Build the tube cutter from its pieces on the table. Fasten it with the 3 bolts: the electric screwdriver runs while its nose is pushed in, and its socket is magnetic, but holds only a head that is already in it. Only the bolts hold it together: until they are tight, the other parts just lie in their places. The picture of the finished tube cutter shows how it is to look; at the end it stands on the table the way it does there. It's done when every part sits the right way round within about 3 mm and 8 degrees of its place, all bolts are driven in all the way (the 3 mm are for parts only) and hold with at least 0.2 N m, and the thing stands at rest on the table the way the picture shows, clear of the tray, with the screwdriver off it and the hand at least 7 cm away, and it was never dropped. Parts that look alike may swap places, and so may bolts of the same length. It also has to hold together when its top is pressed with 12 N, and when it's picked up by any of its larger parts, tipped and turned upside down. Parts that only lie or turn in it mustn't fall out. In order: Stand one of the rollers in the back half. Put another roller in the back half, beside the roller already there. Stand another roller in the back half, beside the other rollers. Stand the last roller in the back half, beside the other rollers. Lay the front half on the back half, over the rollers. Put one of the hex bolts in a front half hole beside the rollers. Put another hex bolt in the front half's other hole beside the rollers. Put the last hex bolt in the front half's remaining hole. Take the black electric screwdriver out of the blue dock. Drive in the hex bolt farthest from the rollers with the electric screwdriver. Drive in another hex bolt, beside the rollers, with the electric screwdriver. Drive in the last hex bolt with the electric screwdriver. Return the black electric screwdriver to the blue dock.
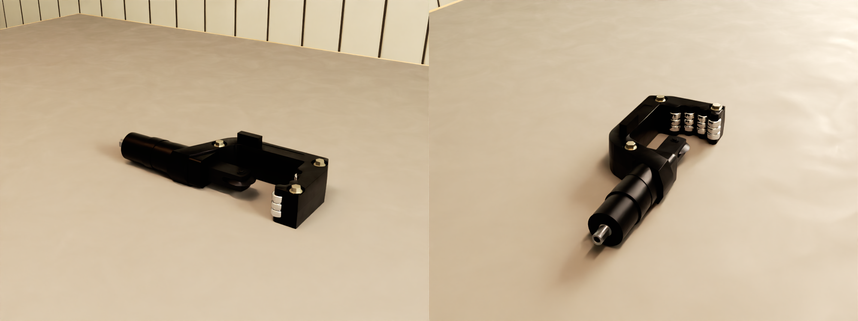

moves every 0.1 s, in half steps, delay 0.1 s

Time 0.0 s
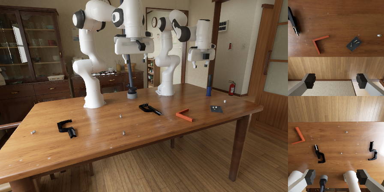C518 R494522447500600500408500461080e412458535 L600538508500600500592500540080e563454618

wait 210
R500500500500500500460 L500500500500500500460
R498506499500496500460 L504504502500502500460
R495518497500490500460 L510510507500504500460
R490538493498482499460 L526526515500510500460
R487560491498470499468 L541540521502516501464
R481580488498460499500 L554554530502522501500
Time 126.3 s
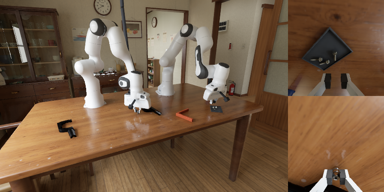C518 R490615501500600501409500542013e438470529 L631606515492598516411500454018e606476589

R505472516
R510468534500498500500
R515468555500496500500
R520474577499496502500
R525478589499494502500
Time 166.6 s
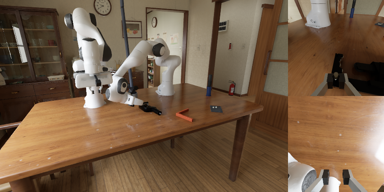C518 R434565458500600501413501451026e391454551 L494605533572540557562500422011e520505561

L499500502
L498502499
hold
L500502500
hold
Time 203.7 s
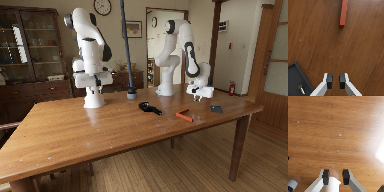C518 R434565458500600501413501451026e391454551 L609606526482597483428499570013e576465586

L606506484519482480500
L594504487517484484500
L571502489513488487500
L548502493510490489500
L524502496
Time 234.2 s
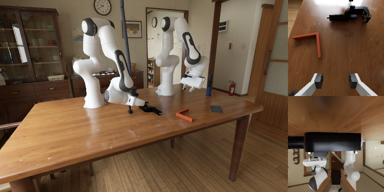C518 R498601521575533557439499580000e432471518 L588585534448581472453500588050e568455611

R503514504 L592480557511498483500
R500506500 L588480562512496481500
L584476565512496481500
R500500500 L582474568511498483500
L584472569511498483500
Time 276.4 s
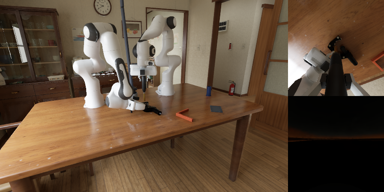C518 R500608523579528554444501583000e435477511 L505564532500600500599500485032e551454623

L606496489501462498500
L608498489501462498500
L608498489501462498500
L608498489500462500500
L608496494500460500500
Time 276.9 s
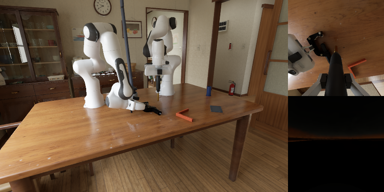C518 R500608523579528554444501583000e435477511 L533564529500600500598500520032e553454630

L606496499501460498500
R496512503 L604494507501462498500
R496508503 L603492518501462498500
R496498503 L604490525499462497500
R496486503498500504540 L602488529499462497500
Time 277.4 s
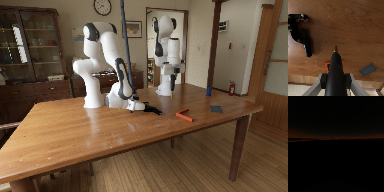C518 R500608523579528554444500583000e435477511 L560563531500600501585500553032e554455635

R489466504496500509500 L602488529500460500500
R481448506489500517500 L603488532500460500500
R470434512482500527500 L600490532501462498500
R461424516476498535500 L597488535501462498500
R453422517471498539500 L594488540501462498500
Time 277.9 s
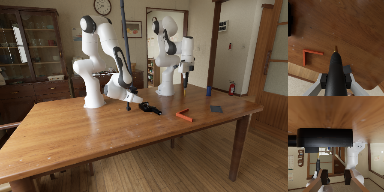C518 R494596525574545550444499583038e427465525 L586561539499600500561500579032e552456640

R453428514472500538500 L593488547501462498500
R462444510478500531500 L590490552501460498500
R473464504485498521500 L589488554501460498500
R486482502491498513500 L589486554501462498500
R495492502 L591488555501462498500
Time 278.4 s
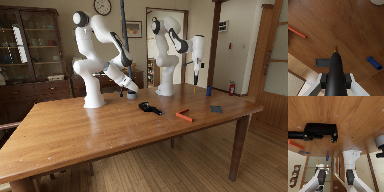C518 R484582528558571540444500583040e402454554 L610558552499600500529500596032e549457641

L589490558501462498500
L586490565501462498500
L580490572501462498500
L576492576501460498500
L574492580501460498500
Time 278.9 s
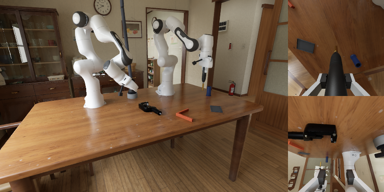C518 R484581528557572539444500583040e400454556 L632556569499600500494500600032e548456639

L572488583501462498500
L570488582501462498500
L569490582501462498500
L562492576502464501500
L556494571500468500500
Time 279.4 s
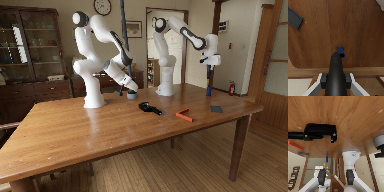C518 R484581528557572539444500583040e401454556 L650554591500600500460500592032e550456636

L542494555501476498500
L529496537501482498500
L516498517
L508508506
L502520501
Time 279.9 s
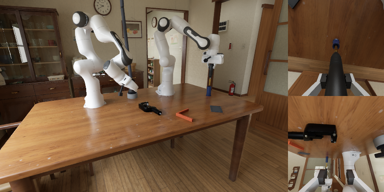C518 R484581528557572539444500583040e401454556 L659553601500600500445500584032e553455634

L499534502
L500546500
L502554501
L500556500
L500550500
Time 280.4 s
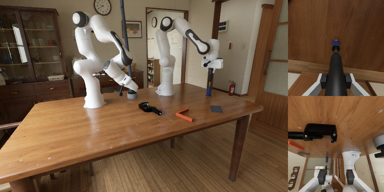C518 R484581528557572539444500583040e401454556 L659565601500600500445500584032e559454631

L499542497
L500530500
L500518500
L500510500500498500500
L500506500
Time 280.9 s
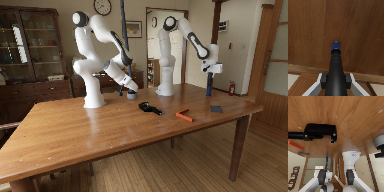C518 R484581528557572539444500583040e400454556 L659574601500600500445500584032e566454628

hold
hold
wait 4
L500502500
L498504499
L498508499
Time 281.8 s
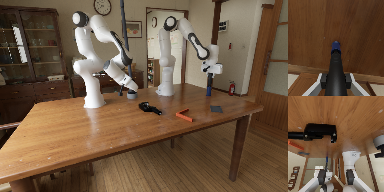C518 R484581528557572539444500583040e401454556 L659575601500600500445500583032e567454627

L500508500
L500510500
L500508500
L498506499
L500502500
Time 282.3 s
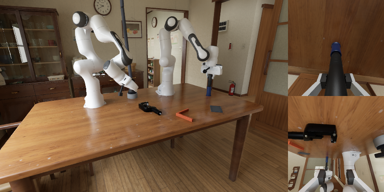C518 R484581528557572539444500583040e401454556 L659577601500600500445500583032e569454626

hold
hold
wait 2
L498502499500500500518
hold
hold
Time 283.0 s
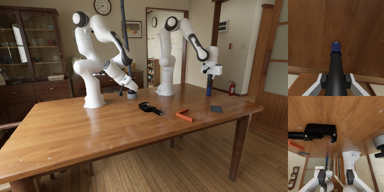C518 R484581528557572539444500583040e401454556 L659578601500600501445500583032e570454626

hold
hold
L503496499
L501490498
L500476500
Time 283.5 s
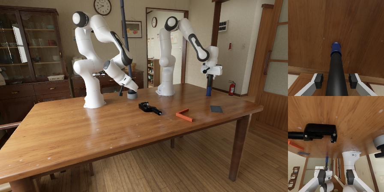C518 R484581528557572539444500583040e401454556 L659577601500600500445500583050e570454626

L499464502
L502450501
L500446500
L502446501
L502454501
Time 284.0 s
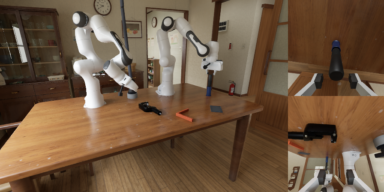C518 R484581528557572539444500583040e401454556 L659566601500600500445500583050e562454630

L502466501
L500478500
L500488500
hold
hold
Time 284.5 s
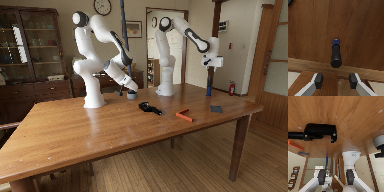C518 R484581528557572539443500583040e401454556 L659559601500600500445500583050e557454632

hold
hold
hold
hold
hold
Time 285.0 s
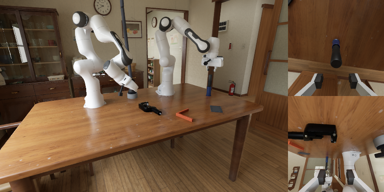C518 R484581528557572539444500583040e401454556 L659559601500600500445500583050e557454632

hold
hold
hold
hold
hold
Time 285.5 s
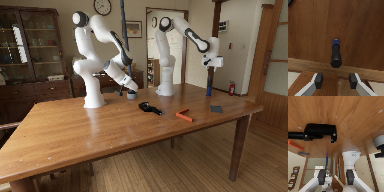C518 R484581528557572539444500583040e401454556 L659559601500600500445500583050e557454632

done
